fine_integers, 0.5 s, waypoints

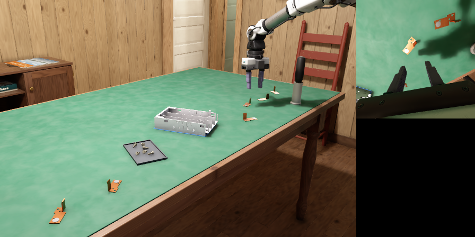R 619 293 856, -8 5 -100, -46 -89 -1, 45. Base. Camera -95 1542 1224, 64 -68 -35, -73 -68 0
61897,29264,85575,-30189,7331,1359,4526,0,0,0

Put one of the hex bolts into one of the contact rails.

60551,36912,86743,-28727,-683,-1011,4396,0,1,0
